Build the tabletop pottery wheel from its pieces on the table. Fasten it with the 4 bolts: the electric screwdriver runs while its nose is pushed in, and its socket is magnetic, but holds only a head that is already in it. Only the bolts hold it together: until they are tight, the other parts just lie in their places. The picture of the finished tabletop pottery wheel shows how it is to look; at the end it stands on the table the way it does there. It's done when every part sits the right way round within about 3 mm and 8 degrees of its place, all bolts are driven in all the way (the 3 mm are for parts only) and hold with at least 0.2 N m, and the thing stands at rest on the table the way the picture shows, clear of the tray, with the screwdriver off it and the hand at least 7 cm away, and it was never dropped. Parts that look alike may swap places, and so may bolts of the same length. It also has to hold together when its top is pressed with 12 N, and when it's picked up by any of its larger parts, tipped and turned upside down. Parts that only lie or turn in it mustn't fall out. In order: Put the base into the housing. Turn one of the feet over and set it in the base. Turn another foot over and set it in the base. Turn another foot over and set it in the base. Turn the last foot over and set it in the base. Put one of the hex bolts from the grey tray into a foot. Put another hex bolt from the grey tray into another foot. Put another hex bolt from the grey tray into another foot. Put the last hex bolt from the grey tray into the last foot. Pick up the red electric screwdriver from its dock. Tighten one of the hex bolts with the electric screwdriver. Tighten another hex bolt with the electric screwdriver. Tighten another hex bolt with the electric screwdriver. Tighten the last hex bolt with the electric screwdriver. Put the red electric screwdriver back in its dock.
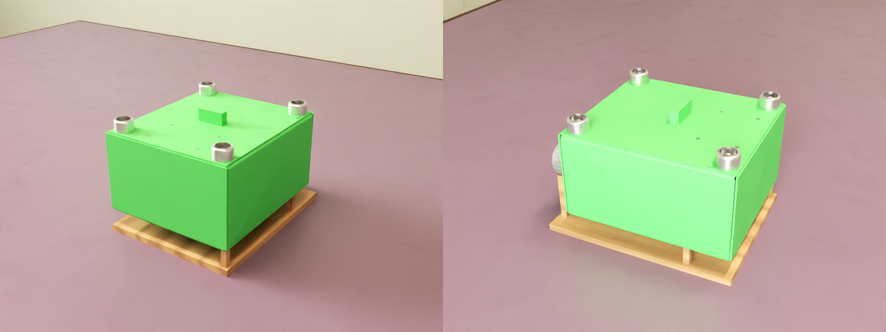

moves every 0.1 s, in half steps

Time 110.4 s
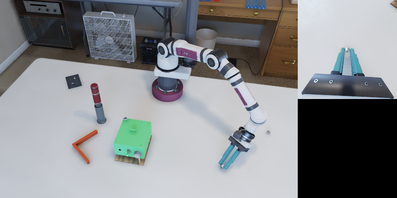C543 R569752417447575461444504583017

R500504500483494530500
R500506500486494527500
R500508500491496518500
R502512501495498509500
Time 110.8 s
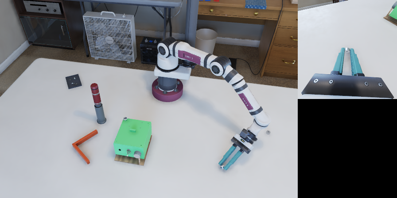C543 R569753417436560452441501581017

R500510500
hold
R501500498500500500500
hold
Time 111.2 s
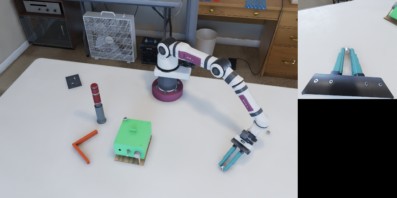C543 R569755417434557451441501580017

R500500500
hold
hold
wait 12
R500500500500500500514
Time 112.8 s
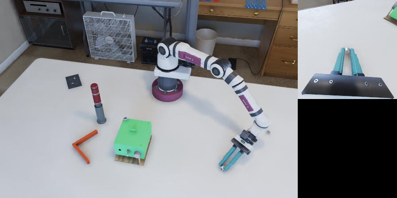C543 R569755417434557451441501580017

R500500500500500500508
hold
hold
hold
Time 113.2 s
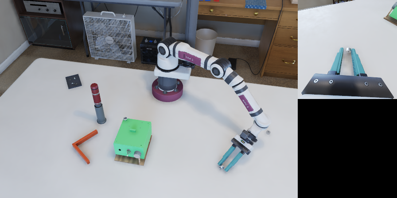C543 R569755417434557451441501580025

R500498500503500497500
R500494500506500492500
R498494499513500484500
R498498499519500477500
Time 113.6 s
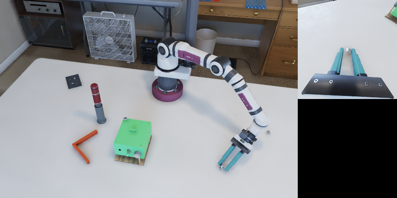C543 R569754417438564454440500580025

R498500499521500471500
R498500499522500469500
R500500500522500469500
R500500500521500471500
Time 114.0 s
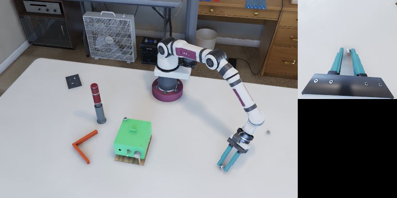C543 R568754417454582466440500580025

R498502499521500471500
R498504499524500470500
R498502499524500470500
R498502499521500471500
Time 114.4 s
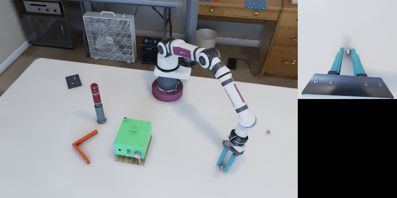C543 R568755416473594481441500580025

R500502500521500471500
R500502500522500469500
R498502499522500469500
R500500500521500471500
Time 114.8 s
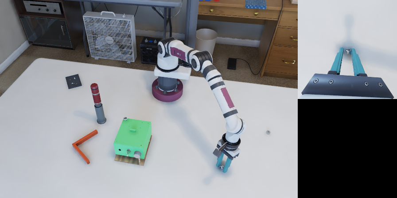C543 R568755416493600494441500580025

R500500500521500471500
R500500500522500469500
R500500500521500471500
R500500500518500474500
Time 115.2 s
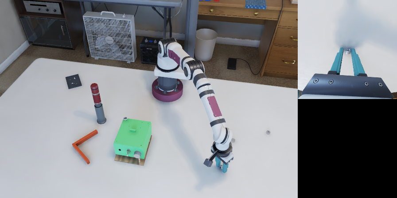C543 R568755416517598512441500580025

R498502499513500480500
R498504499508500486500
R500504500505500494500
hold
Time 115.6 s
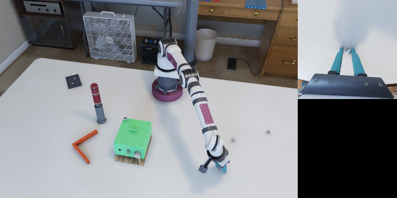C543 R568756416527594520441500580025

hold
hold
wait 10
R499502502
R496502505
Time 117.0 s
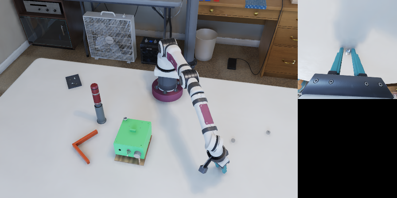C543 R568756416527594520441500581025

hold
hold
hold
R502500501500500500488
hold
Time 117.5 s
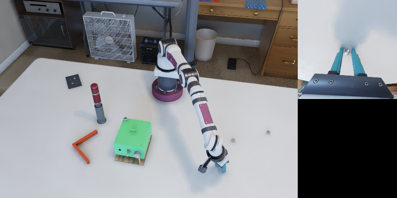C543 R568756417527594520441500581025

R500500500
hold
R500500500500500500493
R500500500
hold
R500500500500500500504
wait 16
R500498500
R496486499
